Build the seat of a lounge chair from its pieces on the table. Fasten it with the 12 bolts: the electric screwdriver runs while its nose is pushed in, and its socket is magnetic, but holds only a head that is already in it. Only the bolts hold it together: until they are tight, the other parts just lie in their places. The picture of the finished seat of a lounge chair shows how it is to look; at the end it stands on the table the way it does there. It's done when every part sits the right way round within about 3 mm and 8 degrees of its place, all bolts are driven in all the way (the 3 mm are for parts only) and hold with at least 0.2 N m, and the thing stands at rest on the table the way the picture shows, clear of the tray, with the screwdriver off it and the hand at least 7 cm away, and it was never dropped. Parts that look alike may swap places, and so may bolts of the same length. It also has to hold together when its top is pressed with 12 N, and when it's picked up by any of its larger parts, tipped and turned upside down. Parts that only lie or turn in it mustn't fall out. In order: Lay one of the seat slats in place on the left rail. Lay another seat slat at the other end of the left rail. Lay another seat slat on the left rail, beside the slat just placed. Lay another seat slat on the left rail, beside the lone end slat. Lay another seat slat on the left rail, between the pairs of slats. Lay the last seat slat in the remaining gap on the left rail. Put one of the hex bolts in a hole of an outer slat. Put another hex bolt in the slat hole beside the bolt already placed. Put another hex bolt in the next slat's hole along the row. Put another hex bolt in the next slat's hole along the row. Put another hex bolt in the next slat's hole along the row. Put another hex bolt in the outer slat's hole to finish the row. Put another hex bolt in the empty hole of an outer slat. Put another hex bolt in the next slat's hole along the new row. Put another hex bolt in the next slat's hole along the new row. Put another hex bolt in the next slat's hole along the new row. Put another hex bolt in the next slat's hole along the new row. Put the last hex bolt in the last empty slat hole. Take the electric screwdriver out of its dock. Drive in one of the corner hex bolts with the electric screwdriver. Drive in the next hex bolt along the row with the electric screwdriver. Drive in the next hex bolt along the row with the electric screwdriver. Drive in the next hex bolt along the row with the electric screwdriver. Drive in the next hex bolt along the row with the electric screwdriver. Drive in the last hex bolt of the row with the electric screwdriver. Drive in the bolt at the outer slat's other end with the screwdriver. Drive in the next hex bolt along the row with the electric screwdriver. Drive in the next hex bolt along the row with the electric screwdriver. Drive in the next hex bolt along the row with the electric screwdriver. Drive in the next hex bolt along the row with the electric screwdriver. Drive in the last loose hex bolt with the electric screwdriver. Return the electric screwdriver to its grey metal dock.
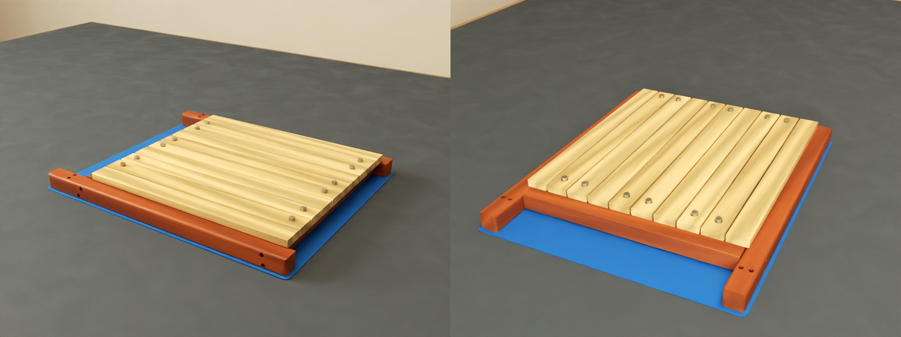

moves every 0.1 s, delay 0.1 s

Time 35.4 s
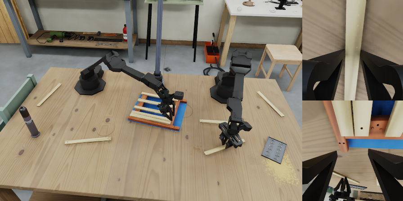C541 R528735480537588470528521594047 L594747440501600498471502596021

hold
hold
hold
hold
hold
hold
hold
hold
hold
R506470499
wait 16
R501470497 L500491496498499500500
R493470493496500496500 L498481493496500501500
R481469488496499498500 L498473495495499498500
R467468481495499501500 L500467500493497494500
